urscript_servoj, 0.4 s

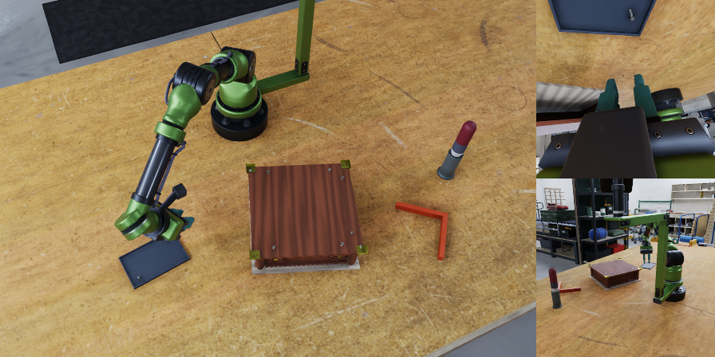R joints 39 52 -10 71 -27 117 -29, 305 -271 71, -35 49 -80, -86 -51 6, 25. Camera 943 -341 1097, -53 24 -81, 41 91 1
servoj([0.6802, 0.9052, -0.1745, 1.2357, -0.4705, 2.0345, -0.5128])
rq_move(188)

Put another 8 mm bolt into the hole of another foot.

servoj([0.6359, 0.8110, -0.2112, 1.4007, -0.3305, 1.4999, -0.3714])
